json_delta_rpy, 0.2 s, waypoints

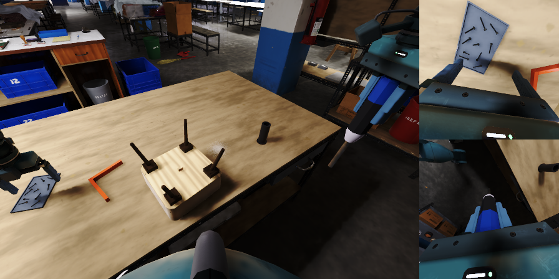R 399 -311 389, 0 0 -100, 99 17 0, 31. L 447 589 69, 0 0 -100, 40 -92 0, 110. Base. Head 0 42. Camera 113 1 575, 74 0 -67, 0 -100 0

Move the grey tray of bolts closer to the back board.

{"right": {"position": {"x": 0.6, "y": -1.8, "z": 0.2}, "rotation": {"roll": 0.1, "pitch": 0.0, "yaw": 0.0}, "grip": 0.00}, "left": {"position": {"x": -1.0, "y": -1.4, "z": 0.5}, "rotation": {"roll": -0.1, "pitch": 0.1, "yaw": -0.4}}, "base": {"forward": -2.7, "left": 3.6, "turn_left": -0.3}, "head": {"pan": -0.1, "tilt": 0.0}}
